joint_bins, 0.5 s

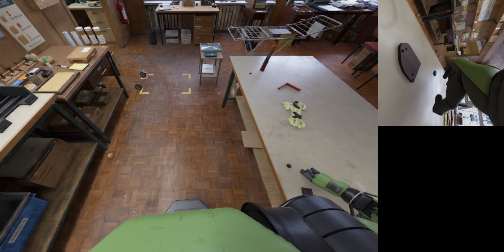R joints -37 63 44 62 -3, 252 -639 805, 66 -33 -68, 52 85 10, 32, tips 16 15 108, 16 79 109, 7 44 74, -10 40 66. Torso joints 724. Base. Head -5 54. Camera 123 -7 1470, 59 -5 -81, -9 -100 0

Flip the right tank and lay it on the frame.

113 114 116 163 79 84 128 128 128 128 128 128 128 128 128 128 128 128 128 128 128 128 128 128
